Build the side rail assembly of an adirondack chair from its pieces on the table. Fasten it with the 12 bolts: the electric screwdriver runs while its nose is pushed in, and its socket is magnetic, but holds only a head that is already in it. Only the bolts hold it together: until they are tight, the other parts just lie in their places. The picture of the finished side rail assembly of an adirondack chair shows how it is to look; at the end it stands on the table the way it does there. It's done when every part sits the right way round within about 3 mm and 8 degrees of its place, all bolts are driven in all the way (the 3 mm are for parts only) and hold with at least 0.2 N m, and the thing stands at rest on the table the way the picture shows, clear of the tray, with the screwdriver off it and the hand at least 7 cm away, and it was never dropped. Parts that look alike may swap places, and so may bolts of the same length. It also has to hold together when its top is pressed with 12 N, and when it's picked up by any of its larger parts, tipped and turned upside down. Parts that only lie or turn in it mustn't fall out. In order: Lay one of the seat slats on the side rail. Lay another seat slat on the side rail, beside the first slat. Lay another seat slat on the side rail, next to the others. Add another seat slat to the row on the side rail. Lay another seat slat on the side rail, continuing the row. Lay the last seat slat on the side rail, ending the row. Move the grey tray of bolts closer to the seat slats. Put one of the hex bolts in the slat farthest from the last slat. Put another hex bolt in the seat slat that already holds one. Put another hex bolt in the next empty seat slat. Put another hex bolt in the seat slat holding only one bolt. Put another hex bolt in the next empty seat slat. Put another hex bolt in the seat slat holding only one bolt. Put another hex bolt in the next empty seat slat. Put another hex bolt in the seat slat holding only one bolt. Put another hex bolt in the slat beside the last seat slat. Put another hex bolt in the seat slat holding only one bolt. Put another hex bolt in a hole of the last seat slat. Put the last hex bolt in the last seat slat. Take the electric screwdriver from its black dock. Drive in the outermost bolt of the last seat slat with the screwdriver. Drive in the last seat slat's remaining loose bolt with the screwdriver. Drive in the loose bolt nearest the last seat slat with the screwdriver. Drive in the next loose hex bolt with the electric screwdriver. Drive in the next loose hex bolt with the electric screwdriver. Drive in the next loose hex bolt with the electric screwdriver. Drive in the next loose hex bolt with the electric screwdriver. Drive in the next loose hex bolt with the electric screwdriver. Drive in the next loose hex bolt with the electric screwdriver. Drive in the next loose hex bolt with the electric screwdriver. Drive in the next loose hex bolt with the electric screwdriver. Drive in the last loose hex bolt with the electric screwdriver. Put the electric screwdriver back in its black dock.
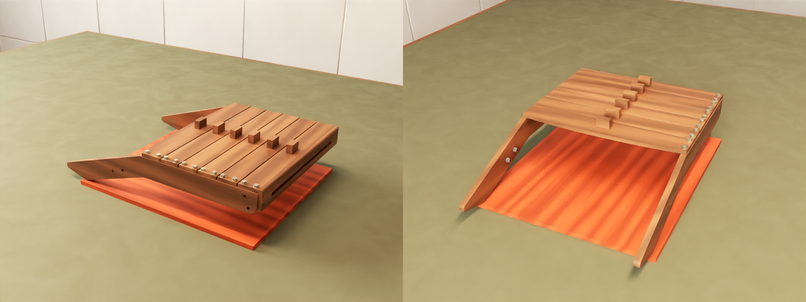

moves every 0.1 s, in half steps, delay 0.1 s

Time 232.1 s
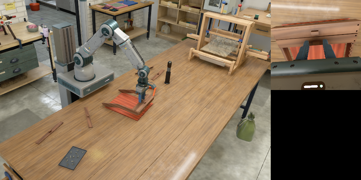C534 R519753597500600501450501414036e462631617

R510480565511478495479
R511494592513474495500
R512502604513474495500
R511506610515474495500
R513508612515472495500
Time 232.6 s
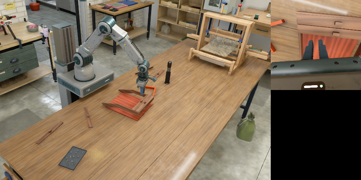C534 R521749617503599511469511406013e459628620

R511508612515472495500
R511508612514472497500
R511508612516472498500
R511508614516472500500
R511508612516472500500
